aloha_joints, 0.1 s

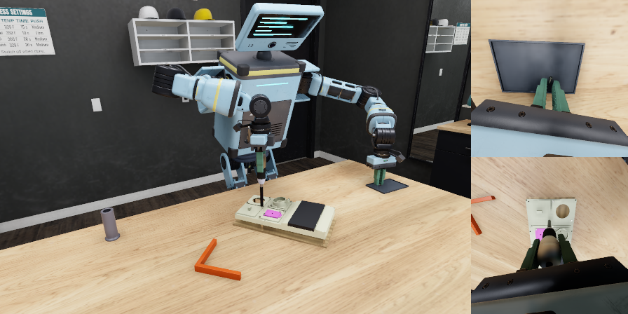R joints 127 51 -117 114 -85 73 12, 440 -253 963, 0 0 -100, -74 68 0, 34. L joints 87 53 -96 92 -105 67 27, 475 333 777, 0 0 -100, -27 -96 0, 12. Torso joints 462. Base. Camera 1203 -731 1294, -85 42 -31, 46 89 -5
[1.517, 0.930, -1.673, 1.603, -1.834, 1.172, 0.465, 0.11, 2.214, 0.892, -2.046, 1.995, -1.488, 1.282, 0.216, 0.31, 0.462, 0.000, 0.000, 0.000]

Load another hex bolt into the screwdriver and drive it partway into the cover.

[1.511, 0.926, -1.674, 1.595, -1.837, 1.167, 0.463, 0.11, 2.214, 0.889, -2.046, 1.994, -1.488, 1.283, 0.218, 0.00, 0.462, 0.000, 0.000, 0.000]
